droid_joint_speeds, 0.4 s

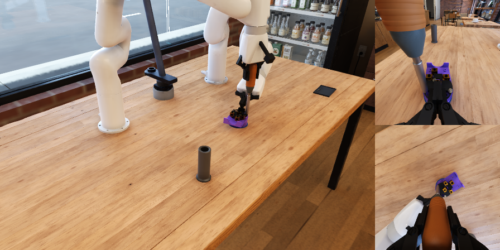R joints 30 13 18 103 -5 64 70, 436 56 221, 2 1 -100, -35 -94 -1, 35. L joints -21 15 33 152 109 57 -168, 404 76 80, 24 -91 -34, -97 -26 0, 0. Camera 1011 -902 645, -59 62 -51, 73 69 0

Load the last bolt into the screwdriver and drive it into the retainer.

[0.00, -0.04, 0.01, -0.20, 0.02, 0.24, -0.02, 1.00, 0.00, 0.00, 0.00, 0.00, 0.00, 0.00, 0.00, 1.00]
